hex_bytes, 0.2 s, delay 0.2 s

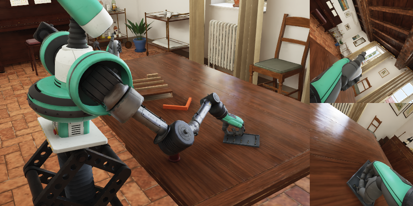R 320 709 1157, 5 100 0, 100 -5 -1, 0, tips 18 40 104, 19 55 105, 7 43 72, -10 40 65, -21 39 58. L -201 406 1793, 90 -26 34, 37 9 -92, 0, tips 68 -94 79, 21 -36 79, 5 -30 68, -11 -28 65, -27 -34 70. Base. Camera 706, -2 41 91, 100 4 0

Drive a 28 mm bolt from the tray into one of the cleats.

805802812800800800FFF8008247F380B7E27F68008007F08007FF7F380280D7F6800800800800800800FFF800800800800800800800800800800800800800800800800800800
